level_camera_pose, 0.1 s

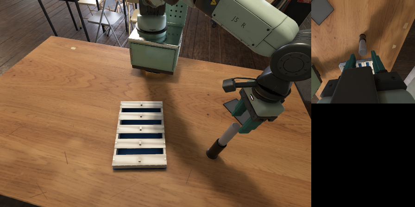R 264 383 241, 0 100 -1, 3 -1 -100, 48. Camera 651, 3 79 62, 100 -4 0
R566596310500600499503499400048

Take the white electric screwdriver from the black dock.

hold
